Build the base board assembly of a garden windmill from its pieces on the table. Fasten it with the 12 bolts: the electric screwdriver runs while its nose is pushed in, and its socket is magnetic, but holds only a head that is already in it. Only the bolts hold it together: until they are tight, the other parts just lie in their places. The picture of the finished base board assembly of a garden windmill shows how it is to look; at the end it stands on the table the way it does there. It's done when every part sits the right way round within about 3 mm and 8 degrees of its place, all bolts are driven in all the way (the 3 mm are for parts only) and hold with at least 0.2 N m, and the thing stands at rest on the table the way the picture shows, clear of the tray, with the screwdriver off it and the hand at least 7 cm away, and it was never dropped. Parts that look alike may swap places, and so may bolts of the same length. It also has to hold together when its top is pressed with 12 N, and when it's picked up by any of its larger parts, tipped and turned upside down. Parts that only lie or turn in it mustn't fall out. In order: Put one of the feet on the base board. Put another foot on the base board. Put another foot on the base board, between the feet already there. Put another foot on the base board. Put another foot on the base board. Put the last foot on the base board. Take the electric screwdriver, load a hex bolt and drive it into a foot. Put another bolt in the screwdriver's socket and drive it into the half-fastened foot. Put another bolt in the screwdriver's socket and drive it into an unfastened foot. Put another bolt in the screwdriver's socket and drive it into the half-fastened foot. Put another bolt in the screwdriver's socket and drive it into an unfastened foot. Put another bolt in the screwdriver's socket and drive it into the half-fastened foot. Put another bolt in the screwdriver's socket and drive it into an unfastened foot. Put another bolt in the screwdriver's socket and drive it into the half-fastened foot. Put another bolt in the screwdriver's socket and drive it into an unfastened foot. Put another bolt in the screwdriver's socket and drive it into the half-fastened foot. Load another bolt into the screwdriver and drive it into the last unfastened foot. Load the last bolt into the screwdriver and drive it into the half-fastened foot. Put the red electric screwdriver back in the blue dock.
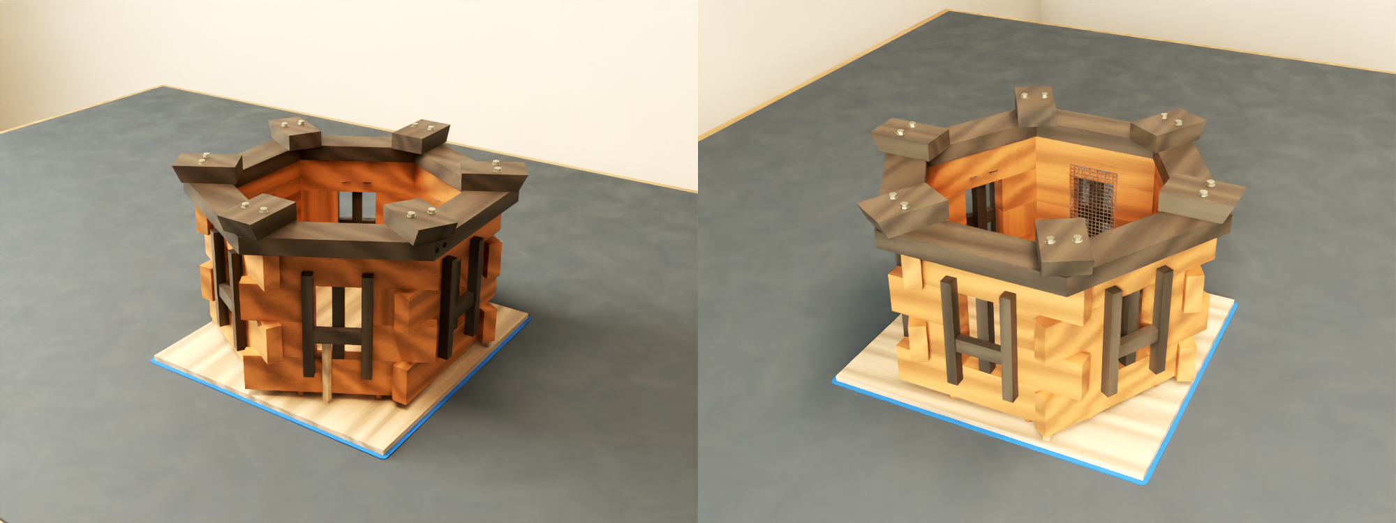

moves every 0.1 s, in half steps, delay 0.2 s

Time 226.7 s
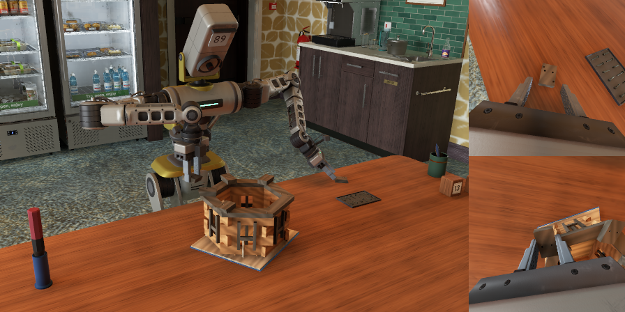C519 R472651621499600501559500581033e397598616 L609697745570571492489500401057e562610802

R601490495499476498500
R601494495499476498500
R601496495499476498500
R601502495499476498500
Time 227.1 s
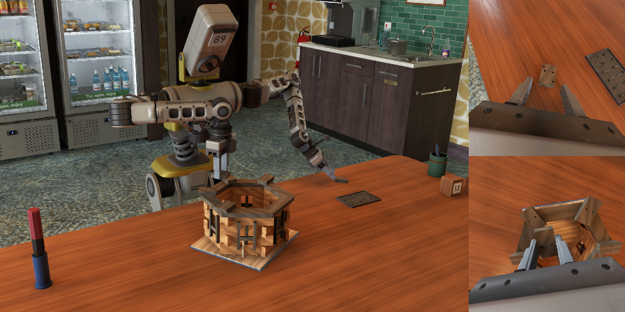C519 R495648620500600501543500590033e420595612 L609697745570571492489500401057e562610802

R600506494497476499500
R600510494497476499500
R600512494499476498500
R596518493499476498500
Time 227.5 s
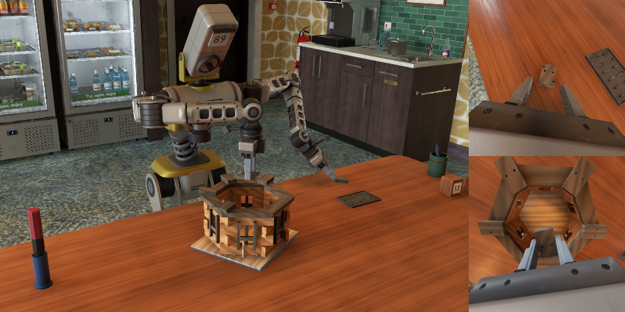C519 R517648619500600500525500597033e443596614 L609697745570571492489500401057e562610802

R591524491497478499500
R574528493497482499500
R555532495499486498500
R532534494499492498500
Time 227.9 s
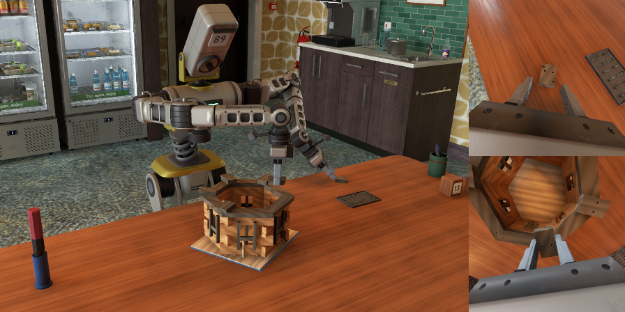C519 R538652618499600500508500600033e464599623 L609697745570571492489500401057e562610802

R515532495497496499500
R505522496
R501512497
R500504500
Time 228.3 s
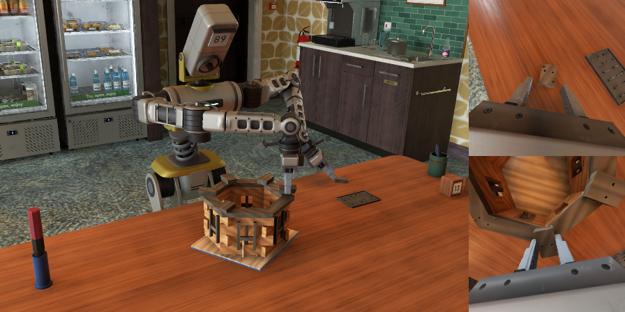C519 R545659617500600499502501600033e473604630 L609697745570571492489500401057e562610802

R500502500
hold
hold
hold
hold
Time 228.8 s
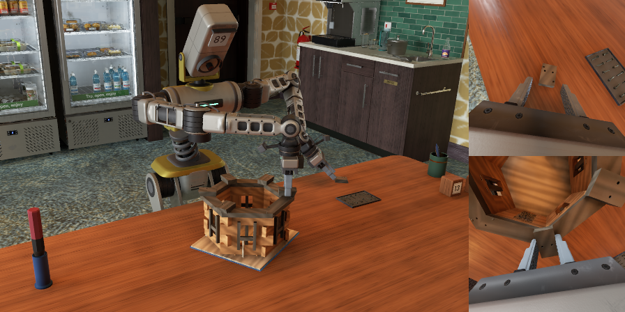C519 R545660617500600499503501600033e473605629 L609697745570571492489500401057e562610802

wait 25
R500502500
R501506502
R500508500501500502500
R500506500
R500506500
R500506500
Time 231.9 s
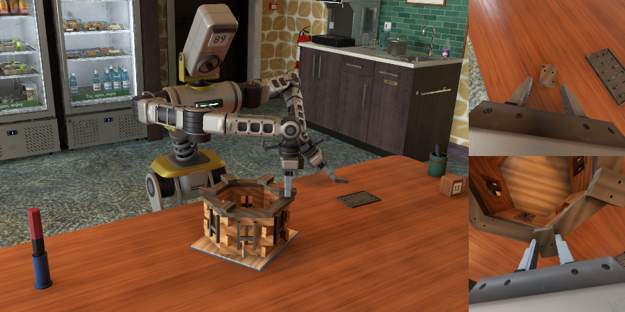C519 R545661617500600499503501600033e474605630 L609697745570571492489500401057e562610802

R500504500
R500506500
R500504500
hold
